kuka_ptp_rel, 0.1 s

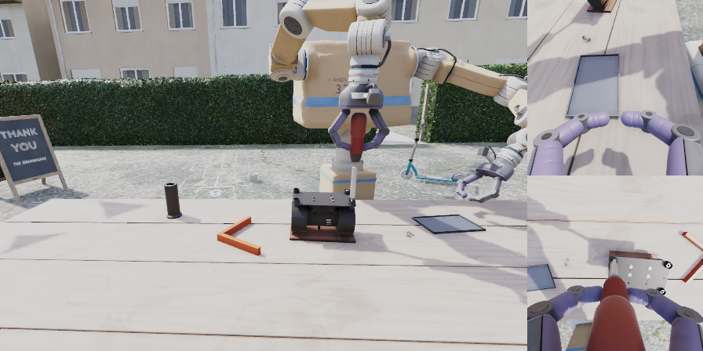R joints 115 3 -127 60 -72 38 -115, 491 -181 234, -2 -1 -100, -17 -99 2, 23, tips 0 -21 130, 0 19 130. L joints 57 53 -80 88 -46 18 121, 391 209 56, 6 -70 -71, -100 -5 -4, 12, tips 0 15 130, 0 -14 131. Torso joints 508. Base. Camera 1098 -449 366, -96 8 -28, 9 100 -2

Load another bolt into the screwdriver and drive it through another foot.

R: PTP_REL {A1 -0.19, A2 -0.03, A3 -0.11, A4 -0.16, A5 0.14, A6 -0.05, A7 -0.05}
R: GRIP(8.2)
L: GRIP(12.6)
